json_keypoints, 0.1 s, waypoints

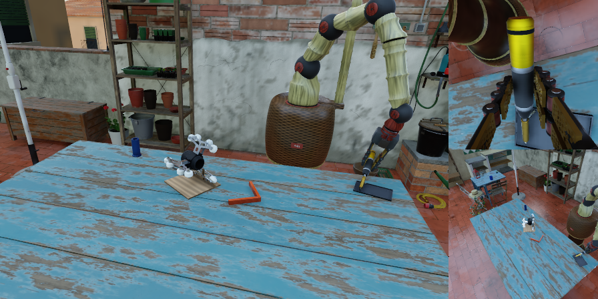R 314 331 74, -24 -19 -95, 20 95 -24, 30. Base. Camera 1643 -17 664, -89 -22 -41, -25 97 2
{"arm": {"points": [342.5, 353.6, 188.3, 309.1, 307.5, 79.8, 319.3, 355.2, 68.0]}, "base": [0.0, 0.0, 0.000]}

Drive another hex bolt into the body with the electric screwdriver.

{"arm": {"points": [344.6, 353.7, 188.9, 314.4, 321.4, 76.8, 318.3, 340.6, 72.1]}, "base": [0.0, -0.5, 0.000]}
